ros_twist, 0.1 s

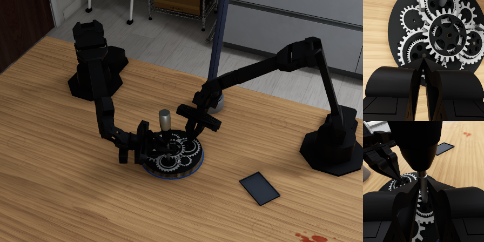R 348 -5 89, -41 80 -44, 91 41 -11, 11. L 241 24 43, 37 -17 -91, -5 -99 16, 0. Camera 1323 502 1231, -66 -31 -68, -41 91 -1

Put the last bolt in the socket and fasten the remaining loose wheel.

right_twist: {linear: {x: -0.004, y: 0.003, z: 0.000}, angular: {x: -0.01, y: -0.02, z: 0.92}}
right_gripper: {position: 0.001}
left_twist: {linear: {x: 0.000, y: 0.000, z: 0.000}, angular: {x: 0.00, y: 0.00, z: 0.00}}
left_gripper: {position: 0.000}
